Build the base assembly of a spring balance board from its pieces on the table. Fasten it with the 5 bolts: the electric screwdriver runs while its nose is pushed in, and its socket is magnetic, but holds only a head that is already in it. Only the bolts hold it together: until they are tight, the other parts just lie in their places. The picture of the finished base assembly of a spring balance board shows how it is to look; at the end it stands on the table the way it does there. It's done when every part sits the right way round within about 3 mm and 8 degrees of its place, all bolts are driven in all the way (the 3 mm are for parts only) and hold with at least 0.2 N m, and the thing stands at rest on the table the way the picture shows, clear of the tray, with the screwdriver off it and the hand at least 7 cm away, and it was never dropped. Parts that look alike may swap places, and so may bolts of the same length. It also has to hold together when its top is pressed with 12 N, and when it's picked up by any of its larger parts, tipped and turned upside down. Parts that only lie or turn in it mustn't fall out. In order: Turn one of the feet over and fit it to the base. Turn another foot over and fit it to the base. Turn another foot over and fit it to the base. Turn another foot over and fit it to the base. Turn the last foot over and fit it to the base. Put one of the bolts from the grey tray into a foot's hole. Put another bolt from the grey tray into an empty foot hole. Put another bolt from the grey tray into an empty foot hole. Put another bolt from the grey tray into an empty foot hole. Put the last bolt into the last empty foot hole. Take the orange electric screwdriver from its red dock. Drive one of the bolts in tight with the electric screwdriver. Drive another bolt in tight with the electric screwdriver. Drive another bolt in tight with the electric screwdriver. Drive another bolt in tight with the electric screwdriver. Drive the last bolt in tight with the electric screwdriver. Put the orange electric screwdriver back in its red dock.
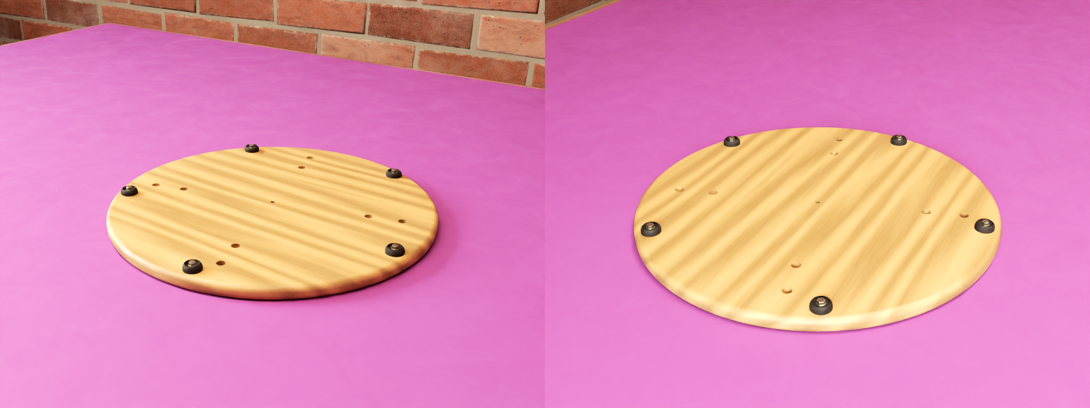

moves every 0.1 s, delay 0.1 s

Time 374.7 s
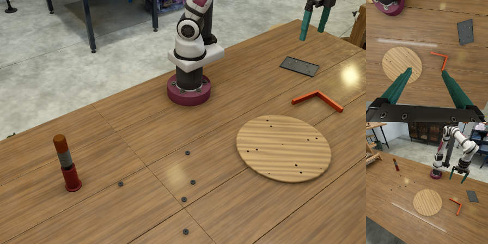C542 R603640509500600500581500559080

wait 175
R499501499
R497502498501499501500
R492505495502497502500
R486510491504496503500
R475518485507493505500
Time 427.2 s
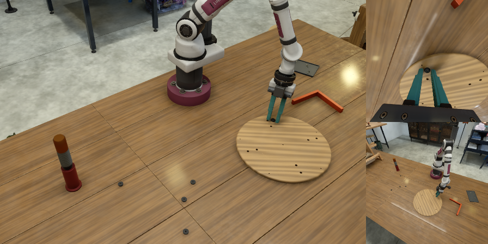C542 R580712488490598481588500452017

R500500500500500500497
hold
R500500500500500500497
hold
hold
R500500500500500500497
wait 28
R500499501
R498498506
R496498510
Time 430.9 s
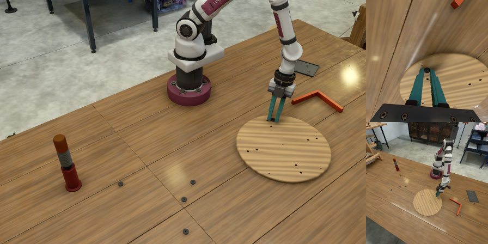C542 R580712489490598481588500452015

R496499511
R497501509
R498501505
R499501502
hold
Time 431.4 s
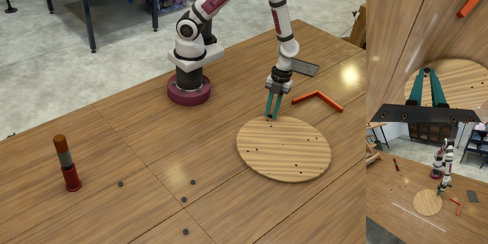C542 R579712493490598481588500452015

hold
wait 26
R500500500500500500508
hold
hold
hold
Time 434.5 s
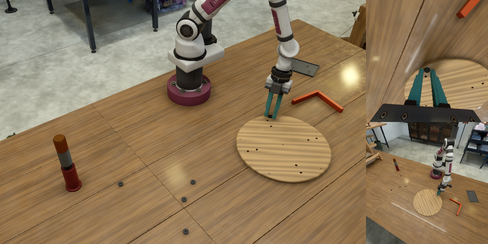C542 R579712493490598481588500452023

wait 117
R499498500
R497494498501501499500
R494490494503502498500
R488487487506505496500
R481486479509508494500
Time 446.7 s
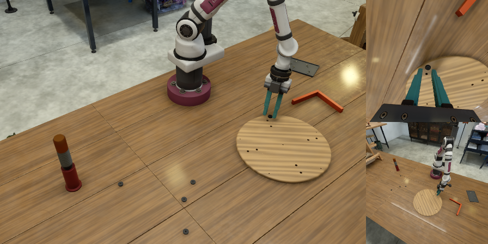C542 R577710492491598483587499451023

R478488474511509493500
R477490473511509493509
R476492473511510493500
R475492472511510492500
R474494472511510491500
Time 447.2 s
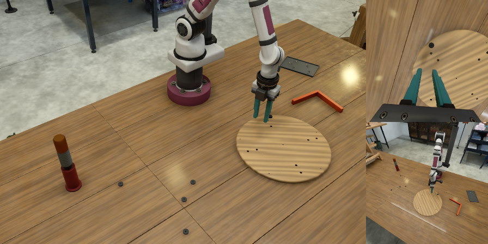C542 R564703478506600506576499436032

R472496472510511491500
R472497472510511490500
R472497472510511489500
R472498472510511489500
R472500471510511489500
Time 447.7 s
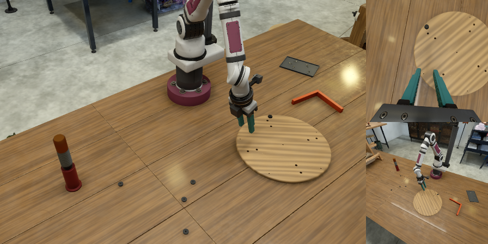C542 R551700465526594520564499423032

R472501471509511488500
R472502472508511487500
R472503472508511487500
R472504472508511487500
R472504472507511486500
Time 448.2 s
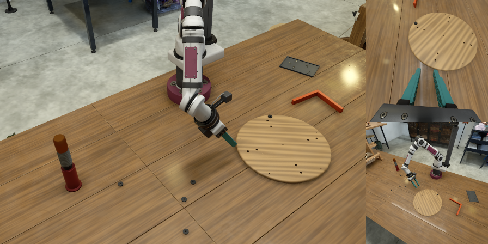C542 R534700448555579527545499411032

R471503471506511486500
R472504471505511486500
R474506471505511485500
R476508472504510485500
R477509474504510486500
